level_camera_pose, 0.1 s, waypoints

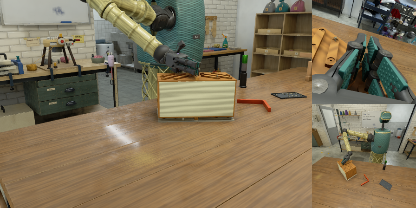R 153 176 1092, 54 14 -83, -83 -3 -55, 6. Base. Camera 387, 0 29 96, 100 1 0
R538544523554514417417497445006 B500500500

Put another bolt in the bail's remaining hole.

R538544523554515417417497445005
